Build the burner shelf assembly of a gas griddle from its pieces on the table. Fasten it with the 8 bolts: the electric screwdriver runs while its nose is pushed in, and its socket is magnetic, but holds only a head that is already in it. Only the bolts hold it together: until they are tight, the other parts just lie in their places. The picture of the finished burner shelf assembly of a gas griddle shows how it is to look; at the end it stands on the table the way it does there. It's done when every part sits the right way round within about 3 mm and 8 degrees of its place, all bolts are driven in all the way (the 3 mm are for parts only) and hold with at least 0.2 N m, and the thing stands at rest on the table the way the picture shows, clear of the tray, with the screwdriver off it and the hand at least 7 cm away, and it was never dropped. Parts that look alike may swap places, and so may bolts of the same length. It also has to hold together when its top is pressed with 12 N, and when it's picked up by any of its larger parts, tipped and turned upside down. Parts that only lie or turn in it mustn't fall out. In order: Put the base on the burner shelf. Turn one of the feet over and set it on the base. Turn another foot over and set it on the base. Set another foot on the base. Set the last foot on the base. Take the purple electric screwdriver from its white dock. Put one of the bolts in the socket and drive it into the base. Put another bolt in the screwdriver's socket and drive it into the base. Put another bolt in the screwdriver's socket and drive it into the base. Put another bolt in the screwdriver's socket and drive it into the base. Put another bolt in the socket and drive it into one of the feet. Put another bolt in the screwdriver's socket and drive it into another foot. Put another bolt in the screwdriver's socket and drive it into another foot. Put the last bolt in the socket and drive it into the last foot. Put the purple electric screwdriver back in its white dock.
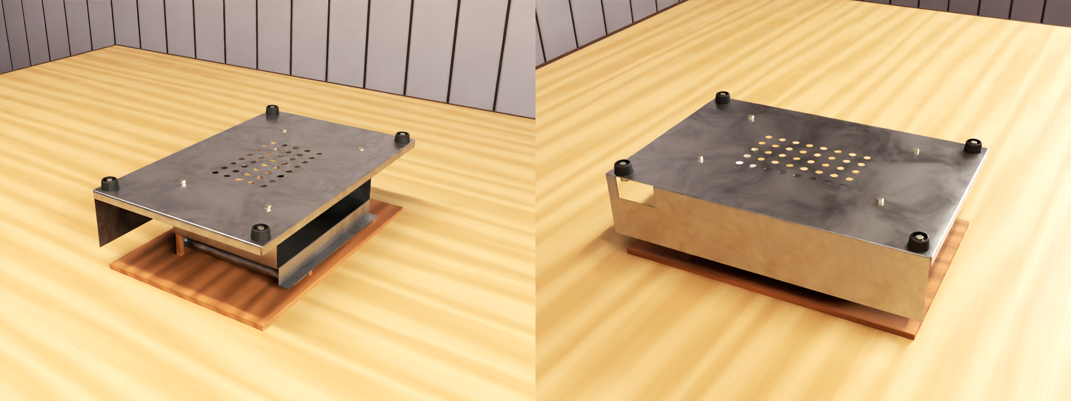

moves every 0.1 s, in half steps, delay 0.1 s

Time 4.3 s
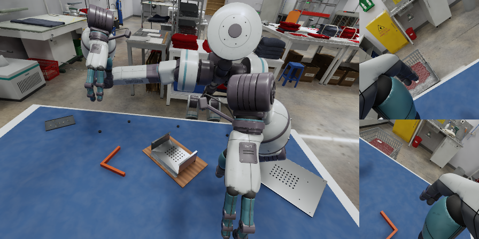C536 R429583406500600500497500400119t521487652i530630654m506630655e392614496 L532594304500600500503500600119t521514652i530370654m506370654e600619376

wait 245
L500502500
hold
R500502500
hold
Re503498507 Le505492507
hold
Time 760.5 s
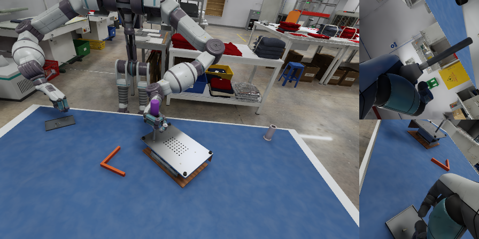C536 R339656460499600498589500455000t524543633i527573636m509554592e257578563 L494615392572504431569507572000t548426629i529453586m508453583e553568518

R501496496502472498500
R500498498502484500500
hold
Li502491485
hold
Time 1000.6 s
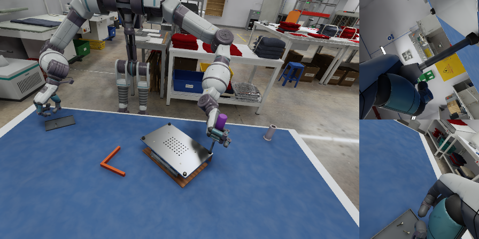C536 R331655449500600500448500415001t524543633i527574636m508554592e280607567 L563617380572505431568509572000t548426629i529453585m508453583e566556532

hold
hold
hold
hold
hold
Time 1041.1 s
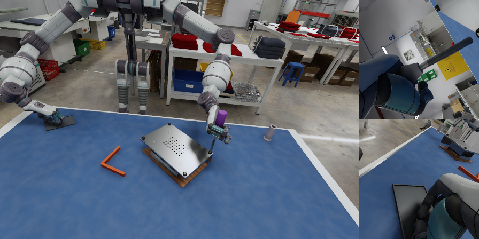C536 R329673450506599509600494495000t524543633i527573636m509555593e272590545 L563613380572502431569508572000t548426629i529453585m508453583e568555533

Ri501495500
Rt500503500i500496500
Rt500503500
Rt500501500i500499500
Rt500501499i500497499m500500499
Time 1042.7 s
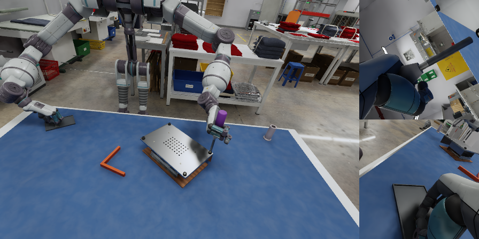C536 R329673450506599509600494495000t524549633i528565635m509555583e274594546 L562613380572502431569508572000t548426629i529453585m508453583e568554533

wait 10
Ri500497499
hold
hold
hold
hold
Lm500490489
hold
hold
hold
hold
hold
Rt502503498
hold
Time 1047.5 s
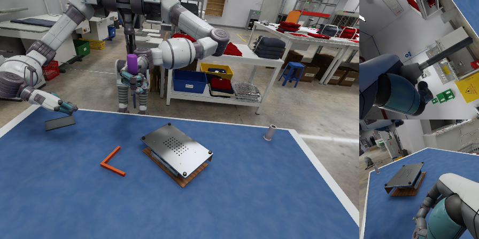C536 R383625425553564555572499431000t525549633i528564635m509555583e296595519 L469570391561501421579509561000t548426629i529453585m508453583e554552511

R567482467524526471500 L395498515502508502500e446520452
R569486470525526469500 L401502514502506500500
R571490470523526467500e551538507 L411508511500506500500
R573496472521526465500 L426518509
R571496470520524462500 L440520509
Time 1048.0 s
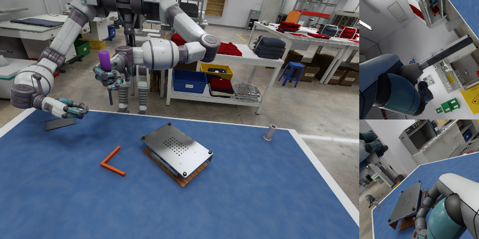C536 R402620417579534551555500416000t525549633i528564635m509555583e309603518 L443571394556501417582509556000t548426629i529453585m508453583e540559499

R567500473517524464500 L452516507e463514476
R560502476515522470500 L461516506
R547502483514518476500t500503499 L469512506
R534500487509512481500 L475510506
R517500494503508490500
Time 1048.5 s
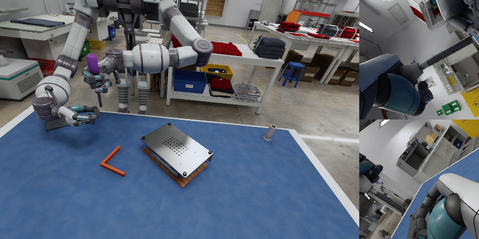C536 R418618410592503539539500408000t525549633i528564635m509555583e326614521 L432576396556501417583509556000t548426629i529453585m508453583e531564493

R506500499t500504498
R500500502500502500500
hold
hold
R500500500
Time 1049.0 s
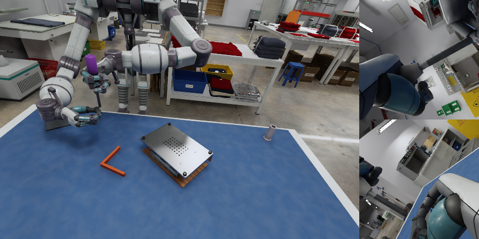C536 R420618410593501537537500407000t525549633i528564636m509555583e329615523 L431576396556501417583509556000t548426629i529453585m508453583e530565493

hold
hold
Li501490487
hold
hold
R500500500
hold
hold
hold
hold
hold
Li502490487
hold
hold
hold
hold
hold
hold
hold
Li502490486
hold
hold
hold
hold
hold
Lm501490489
hold
hold
Lm500490489
hold
hold
hold
hold
hold
Li501490486
hold
hold
hold
hold
hold
hold
hold
hold
Lm500490489
hold
hold
hold
hold
hold
Li502490486
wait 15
Rt500504498
hold
hold
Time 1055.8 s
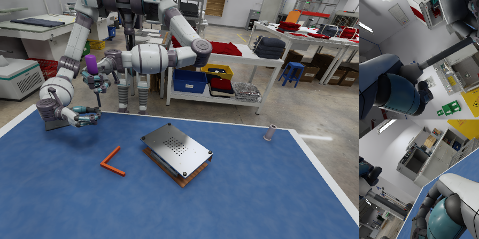C536 R420618409593501537537500407000t525549633i528564636m509555583e329615522 L431576396556501417583509556000t548426629i529453585m508453583e530565493

hold
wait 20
R500500502502504500500 L500500502502496502500
R500500502504508501500 L502500502502492502500
R497500506508514503500 L501500504502486500500
R497498506510520503500e467510536 L503500507502482500500
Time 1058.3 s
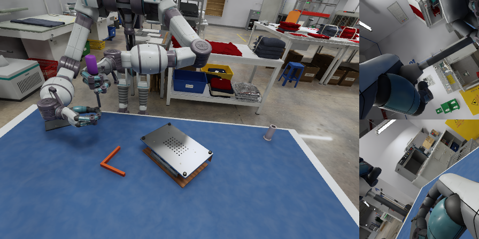C536 R420618410594500535535501406000t524549633i528564636m509555583e328616524 L432576396558502418581509558000t548426629i529453585m508453583e529565492

R497498506512524504500 L505504509502478502500
R497500506512526504500 L505506509502478502500
R499498506510522503500 L503506507502484502500
R499500504508516503500 L500504502
R502498502 L500504500
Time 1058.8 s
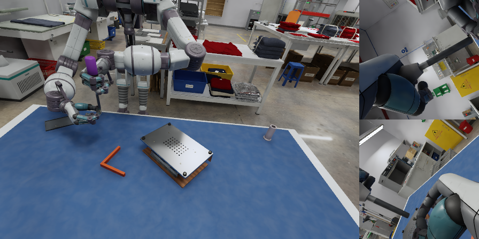C536 R419618410599502516515511402000t524549633i528564636m509555583e319618533 L433578398570502429571509570000t548426629i529453585m508453583e521569490

R500500500502504500500
hold
hold
hold
hold
hold
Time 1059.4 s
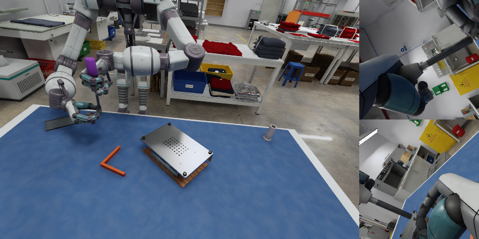C536 R419618410599502512511513402000t524549633i528564636m509555583e317618534 L433578398571502429570509571000t548426629i529453585m508453583e521570490

Lm501490489
hold
hold
hold
hold
hold
hold
hold
Li501490486
Lm500490489
hold
hold
hold
hold
hold
hold
hold
hold
Lm500490490
hold
Li502490486
hold
hold
hold
hold
hold
hold
hold
Lm500490489
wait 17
R500498502
R498494500
R496494499
R498496500
R500498500 Lm501490489
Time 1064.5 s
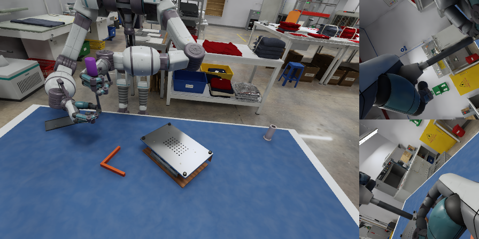C536 R419617410599502512511513402000t524549633i528564636m509555583e317618534 L433578398571502429570509571000t548426629i529453585m507453583e521570490

R500496500
hold
R500496500
R502498500
hold
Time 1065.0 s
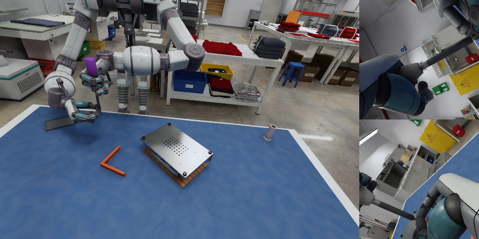C536 R419616410599502512511514402000t524549633i528564636m509555583e316618534 L433578398571502429570509571000t548426629i529453585m508453583e521570490

R502500502 Lm500490489
hold
R500498502
R498498502
hold
hold
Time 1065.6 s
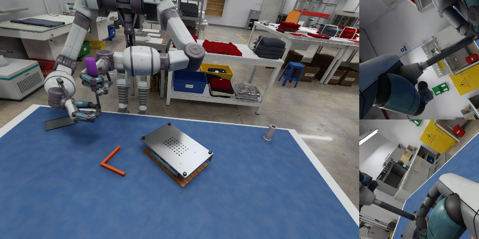C536 R419616410599502512511513402000t524549633i528564636m509555583e316618534 L433578398571502429570509571000t548426629i529453585m508453583e521570490

R500498498
hold
Li501490486
R502500500
R502500502
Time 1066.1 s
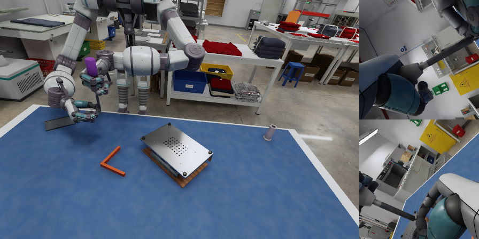C536 R419616410599502512511513402000t524549633i528564636m509555583e316618534 L433578398571502429570509571000t548426629i529453585m508453583e521570490

hold
R500498502
R498498502
hold
R500498500
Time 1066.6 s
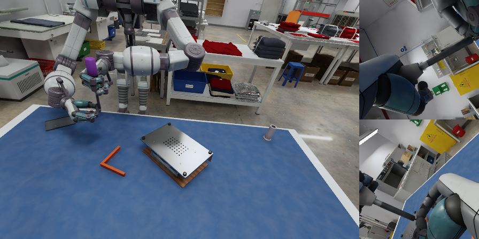C536 R419615410599502512511513402000t524549633i528564636m509555583e316618534 L433578398571502429570509571000t548426629i529453585m508453583e521570490

hold
Li502490486
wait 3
R500502500
hold
hold
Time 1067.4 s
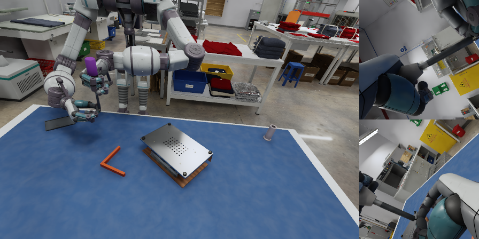C536 R419615410599502512511513402000t524549633i528564636m509555583e316618534 L433578398571502429570509571000t548426629i529453585m508453583e521570490

hold
Lm500490490
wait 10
Lm500490489
hold
hold
hold
hold
hold
hold
Ri500498499
hold
hold
Rt501504497
hold
hold
hold
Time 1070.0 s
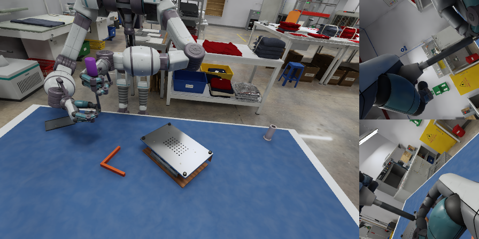C536 R419616410599502512511513402000t524549633i528564635m509555583e316618534 L433579398571502429570509571000t548426629i529453585m508453583e521570490

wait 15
Rt500502499i500499500
Rt500499500i500500501
Ri500501500
Rt500499500
Rt500499500i500502500
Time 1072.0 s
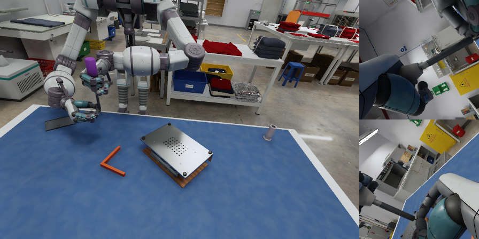C536 R419616410599502512511513402000t524548633i528565636m509555583e316618534 L433578398571502429570509571000t548426629i529453585m507453583e521570490

Rt500498500i499503500m500500501
Rt500494500i499507500m500499505
Rt500495500i499507500m500499506
Rt500497500m500500506
Rm500499504
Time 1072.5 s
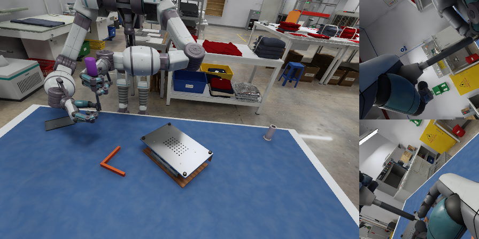C536 R419616410599502512511513402000t524543633i527572636m509554588e316618534 L433578398571502429570509571000t548426629i529453585m507453583e521570490

R500504500t500501500m500500503 L500492500
R500508500m500500502 L500484500e501486494
R498510502500500502500 L506474503
R493510505497498504500 L513466508
R480510509495498509500 L536466517
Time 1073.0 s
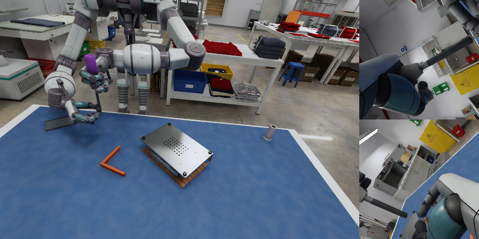C536 R419617410599503512511513402000t524543633i527574636m509554592e317618534 L434575398571502429570509571000t548426629i529453585m507453583e521568489

R463504517491496519500 L563470527
R438494525485494532500 L582492536m501490489e575480543
R418490535480490542500 L585518541500498500500
R405494539479490547500 L585540541
R403500540481488550500e389428512 L581548538e568496560
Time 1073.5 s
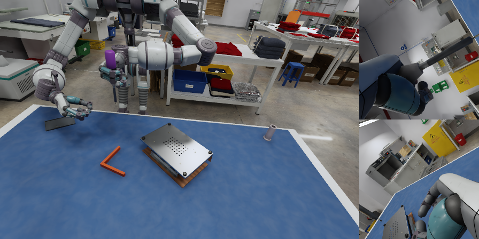C536 R404619416595529515514504401000t524543633i527574636m509554592e302611536 L451574407571502429570509571000t548426629i529453585m508453583e537564498

R403510539484490552500 L582548536
R407520539489490551500 L584548534502498500500
R411528540491492551500 L586552537i501490486
R413532540491492549500 L584550536e555486565
R416536538491492549500 L584550536500498502500m500490489
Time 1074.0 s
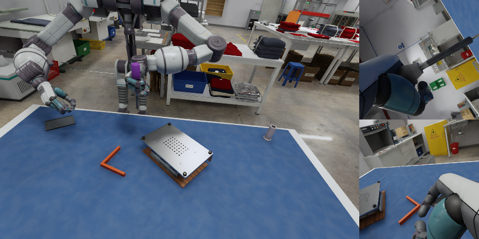C536 R381624425574566515520499402000t524543633i527574636m509554592e277594541 L471586415571502430570508571000t548426629i529453585m508453583e554563515

R418544539491492547500 L582548536
R420550537489492545500 L583550538502498502500e546478561
R424552537489492545500 L584548536
R426556538489492545500 L580548534502498500500
R428556536488494543500 L576546533
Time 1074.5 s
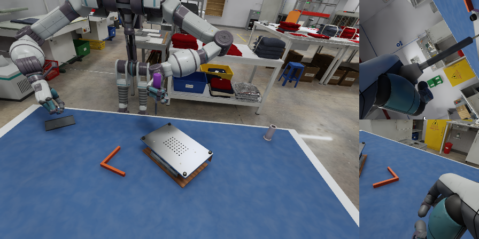C536 R356639435536593510527500404000t524543633i527574636m509554592e265583549 L495600426572502431569509572000t548426629i529453585m508453583e566558532

R432558535488494539500 L564544530
R437556531491494537500 L551536524m500490490
R448548525491496531500 L536528517
R459538518492498525500 L527520512
R476524513496498516500 L517512507
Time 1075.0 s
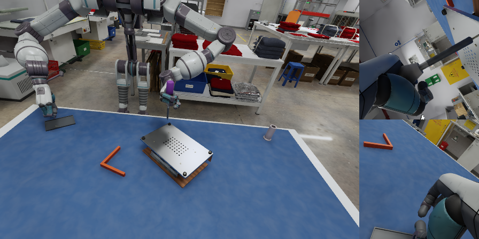C536 R338653443505600501532499405000t524543633i527574636m509554592e259580557 L509610433572502431569508572000t548426629i529453585m508453583e572554543

R491510507 L508504503
hold
R500500500
Li502490486
R500500500
hold
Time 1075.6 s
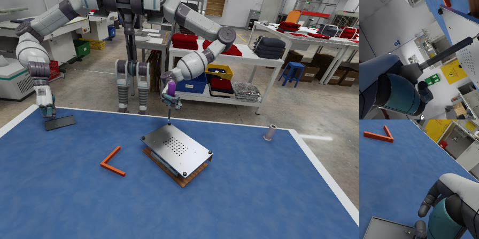C536 R336655444500600500532500405000t524543633i527574636m509554592e259580559 L510611433572502431569508572000t548426629i529453585m508453583e573554544

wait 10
Lm500490489
hold
hold
hold
Li502490487
hold
hold
hold
hold
hold
hold
hold
hold
